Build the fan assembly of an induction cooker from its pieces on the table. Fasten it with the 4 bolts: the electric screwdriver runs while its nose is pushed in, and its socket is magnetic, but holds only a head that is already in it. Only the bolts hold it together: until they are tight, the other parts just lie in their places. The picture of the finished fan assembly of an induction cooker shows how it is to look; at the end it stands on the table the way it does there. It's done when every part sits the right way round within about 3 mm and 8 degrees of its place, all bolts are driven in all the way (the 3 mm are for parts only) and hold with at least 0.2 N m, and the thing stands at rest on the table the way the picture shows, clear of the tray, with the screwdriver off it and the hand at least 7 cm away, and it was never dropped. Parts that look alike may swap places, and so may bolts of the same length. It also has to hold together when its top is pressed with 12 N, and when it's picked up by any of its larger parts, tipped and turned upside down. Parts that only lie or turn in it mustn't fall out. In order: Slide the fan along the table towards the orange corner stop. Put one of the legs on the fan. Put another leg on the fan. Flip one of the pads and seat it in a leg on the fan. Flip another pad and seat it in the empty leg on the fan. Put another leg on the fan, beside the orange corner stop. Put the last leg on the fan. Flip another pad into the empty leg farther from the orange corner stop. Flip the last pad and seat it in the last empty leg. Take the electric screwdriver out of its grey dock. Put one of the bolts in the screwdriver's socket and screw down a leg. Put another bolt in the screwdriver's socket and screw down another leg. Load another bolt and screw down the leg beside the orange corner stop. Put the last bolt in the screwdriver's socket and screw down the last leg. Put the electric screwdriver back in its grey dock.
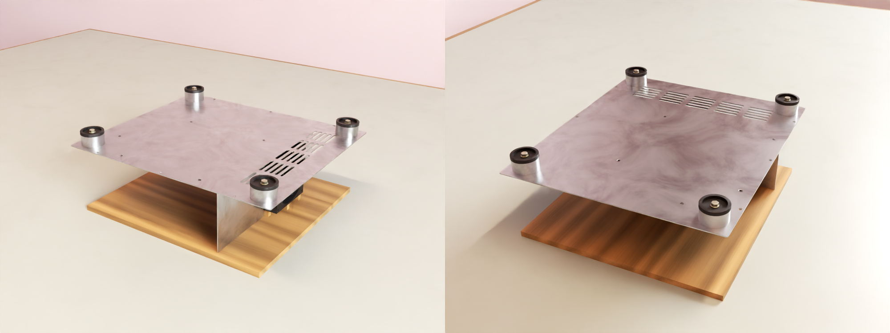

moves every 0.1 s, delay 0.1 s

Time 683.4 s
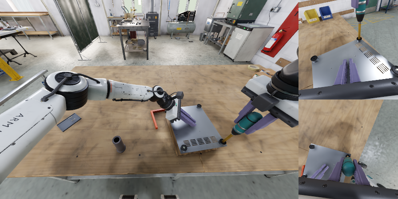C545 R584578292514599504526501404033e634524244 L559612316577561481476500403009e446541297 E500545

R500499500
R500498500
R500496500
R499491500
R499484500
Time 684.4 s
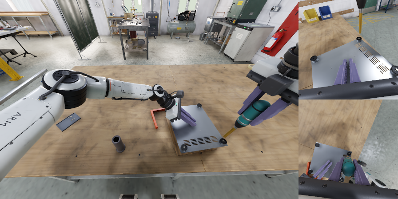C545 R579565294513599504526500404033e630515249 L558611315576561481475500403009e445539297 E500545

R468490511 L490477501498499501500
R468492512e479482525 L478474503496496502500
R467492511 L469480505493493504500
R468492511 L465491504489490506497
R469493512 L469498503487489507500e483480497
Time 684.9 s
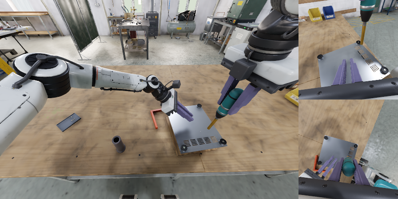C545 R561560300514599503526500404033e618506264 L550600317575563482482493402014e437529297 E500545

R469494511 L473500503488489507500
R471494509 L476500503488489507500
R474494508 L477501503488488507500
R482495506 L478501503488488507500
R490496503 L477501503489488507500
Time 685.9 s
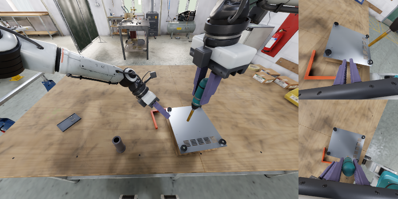C545 R542557306513599504526500404033e602500276 L521601320566574484534452419011e425513293 E500545

Re499497497 L476502504490487507500e487498495
L476503503490486507500e485500496
L476503503490486506500e485500496
L477503503490486506500e486502496
L477503504490486507500e486503496
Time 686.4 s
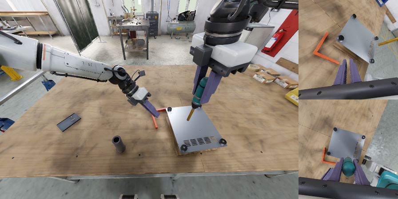C545 R542556306513599504526500404033e602499275 L508602322560578486559444442011e417510290 E500545

L477503504491486506500e486503496
L476504503491486506500e485503496
L476505502491486506500e485504495
L477504502491485506500e486504495
L477504502491485506500e486504494
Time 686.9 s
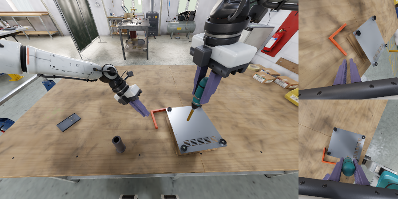C545 R542556306513599504526500404033e602499275 L495604324555583487578444471011e409512288 E500545

L477503503492485506500e486505494
L477503503492485506500e485506494
L478503503493486506500e487506495
L486502502496491504500
L496501500498497501500
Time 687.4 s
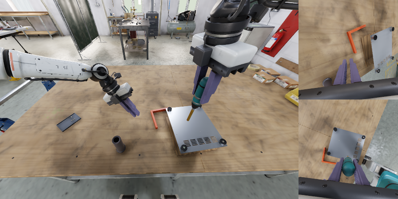C545 R542556306513599504526500404033e602499275 L482606325549587489587451504011e401515284 E500545

L500500500
hold
hold
hold
L496500501499497501500
L487502502496490504500e494501497
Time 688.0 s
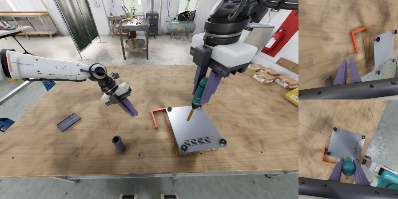C545 R542556306513599504526500404033e602499275 L481606325548587489588452508011e400515284 E500545

L479503503493486505500
L476504503493485505500e489505494
L476504503493484505500e487507493
L477503502493484505500e488506493
L477503503494484505500
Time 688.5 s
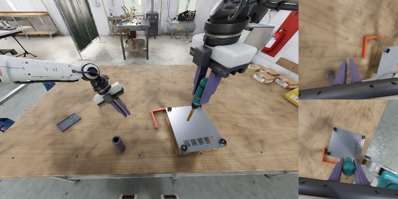C545 R542556306513599504526500404033e602499275 L469608327543590491585463537011e395517281 E500545

L477504503494484506500e492501494
L477504503494484506500e491504494
L477504502494484505500
L477504502495484505500e492502493
L477503503495484505500
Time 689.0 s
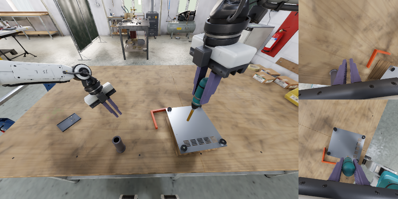C545 R542556306513599504526500404033e602499275 L456610328537593493572477566011e390519278 E500545

L478503503495484504500e492504494
L478503503496484504500
L478504502496484505500e492505494
L477503503496484505500
L477504504496484504500
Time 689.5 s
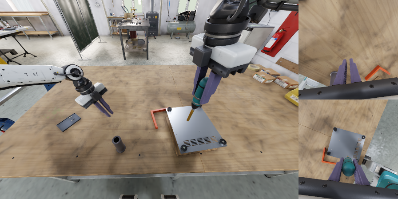C545 R542556306513599504526500404033e602499275 L443612329531595495549489586011e385521274 E500545

L478504503496484504500e496502496
L479503503496484504500e494505495
L479503503497484504500
L479503503497485504500
L480502503497485504500e496503496
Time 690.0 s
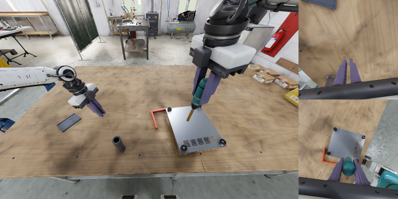C545 R542557306513599504526500404033e602499275 L431615331525597497520498598011e382523271 E500545

L480502503498485504500
L479504503498485504500e495506495
L479503503498485504500
L480503502498485503500
L481502503498485503500
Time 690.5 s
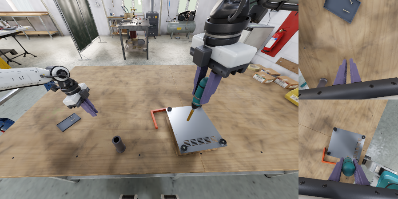C545 R542556306513599504526500404033e602499275 L420615333519598499491503600011e380524269 E500545

L482503502498485503500
L482503502499486503500e496505495
L481503502499486503500
L481502502499486503500
L482501503499486503500
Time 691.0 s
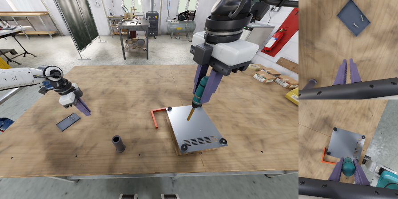C545 R542555306513599504526500404033e602498275 L409616334514599501463505593011e378524266 E500545

L482501503499487503500
L482501502500487503500
L482502502500487502500
L481502502500488502500
L479502502500488502500
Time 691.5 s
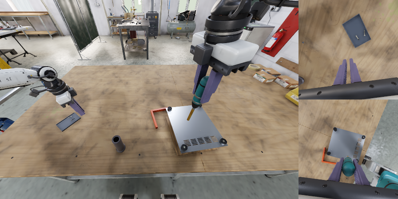C545 R542555306513599504526500404033e602498275 L399617335509600502441503580011e377524265 E500545

L477502503500488502500
L474503504500489502500
L470503505500491502500
L472502504500493502500
L480501502
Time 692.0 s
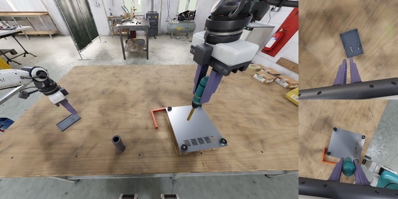C545 R542555306513599504526500404033e602498275 L385618337505600503425501567011e376526264 E500545

L488501501
hold
hold
hold
hold
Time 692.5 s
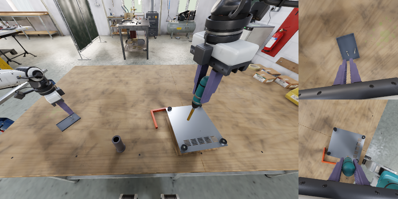C545 R542555306513599504526500404033e602498275 L381618337504600504424500565011e376527264 E500545

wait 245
L499501500500499500503
L499504500500497500500
L498508499500494500500
L497512497500490500500
L496515496500487500495
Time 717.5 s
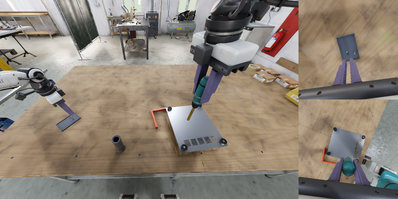C545 R542555306513599504526500404033e602498275 L380620337504600504421500562014e376527264 E500545

L495518497500484500500
L495519498500485500500
L498516499501492500504
L500512499
L500508499
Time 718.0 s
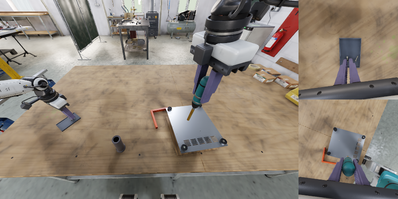C545 R542555306513599504526500404033e602498275 L378630336503600505409500541008e376531265 E500545

L500505500500500500500
L500503501
L501502501
hold
L500502500
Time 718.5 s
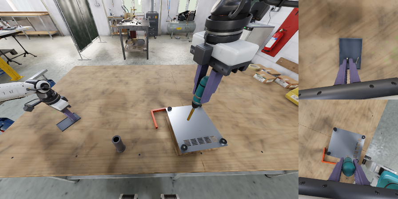C545 R542555306513599504526500404033e602498275 L378632336502600505409500541008e377532266 E500545

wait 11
L500502500500500500492
hold
hold
hold
hold
hold
L501502500500500499500
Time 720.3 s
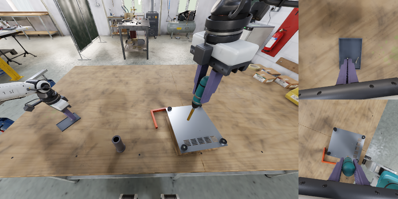C545 R542555306513599504526500404033e602498275 L378632336502600505409500541002e377532266 E500545

hold
L500502499
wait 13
L500502499500500500509
L500500499
L500496499
L500488500
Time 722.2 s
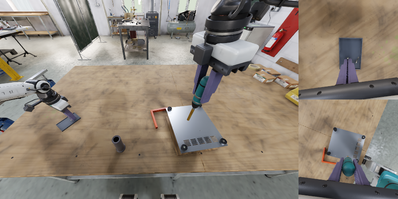C545 R542555306513599504526500404033e602498275 L378632336502600505409500541002e377532265 E500545

L501479500
L507472499499505498500
L516466498499511496500
L521469496499515496500
L523477496499517495500
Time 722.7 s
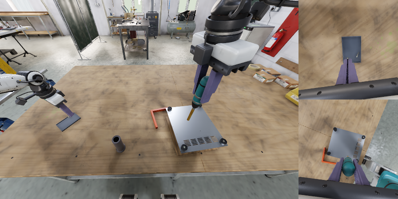C545 R542555306513599504526500404033e602498275 L382620335506600504412503548002e375527262 E500545

L522484497499517494500e501493501
L519488497500517494500
L518489497501518494500
L518490496501518495500
L519490497501517494500
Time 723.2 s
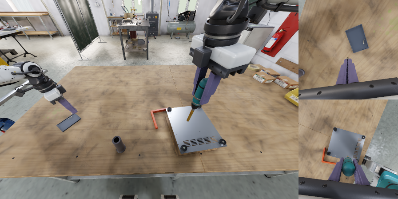C545 R542557306513599504526500404033e602499275 L393612334516599501434510574002e374526261 E500545

L519492496501517494500
L520493495502517494500
L520492495503516494500
L519492495503516493500
L518493495503517493500
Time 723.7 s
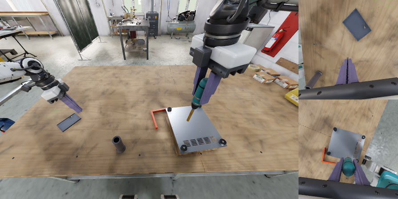C545 R542556306513599504526500404033e602499275 L404607331527596497463513592002e374526261 E500545

L519494495504517493500
L519495495504516493500
L520495495504516493500
L519495495505516493500
L519495494505516493500
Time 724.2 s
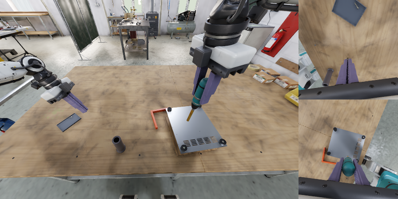C545 R542556306513599504526500404033e602499275 L415603329538592494496508600002e374527261 E500545

L519496494505515493500
L520496495506515493500
L519495496506515493500
L518495495506515493500
L518496495507515492500
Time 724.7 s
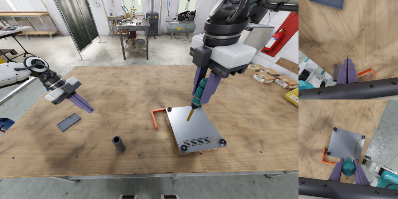C545 R542556306513599504526500404033e602499275 L425601326547588491526496596002e374529261 E500545

L518496496507515492500
L518496495507514492500e501500502
L518496496508514492500
L518497497509514492500
L518498496508514492500
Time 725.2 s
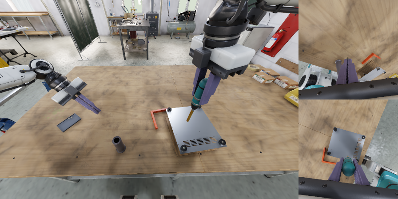C545 R542557306513599504526500404033e602499276 L435599324557582488550477583002e374531262 E500545

L517497496508513492500
L517497496509513492500
L517497496509513492500
L517498495509512492500
L517498495510512492500
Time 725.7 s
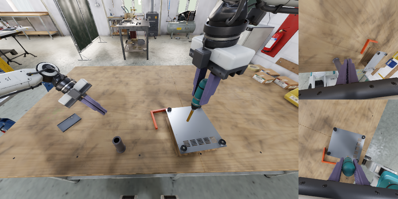C545 R542557306513599504526500404033e602499276 L445598322565575485565456562002e375534263 E500545

L517498495510512492500
L518498497510511492500
L518499497510511491500
L517499496510511491500
L517499497510510492500
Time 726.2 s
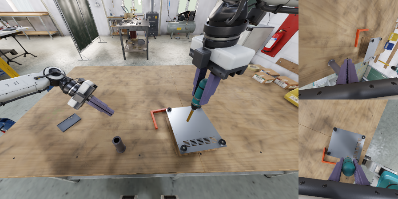C545 R542557306513599504526500404033e602499275 L455597320572567483568436536002e376538264 E500545

L517500497510510492500
L517500497510510492500
L516500497511509492500
L511500497508506494500
L505500498503503497500
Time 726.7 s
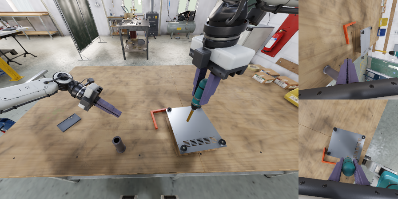C545 R542557306513599504526500404033e602499275 L465597318578559481561421509002e377542265 E500545

hold
hold
hold
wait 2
L504500500503502498500
L511500498508506495500
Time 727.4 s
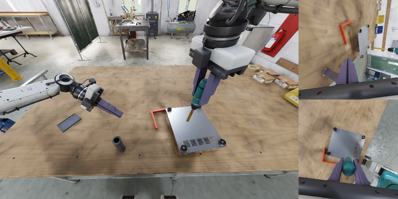C545 R542557306513599504526500404033e602499275 L466597317580557481559419504002e377543265 E500545

L516500497510508492500
L517501497511508492500
L516501497511507492500
L516501497511507492500
L516501497511507492500
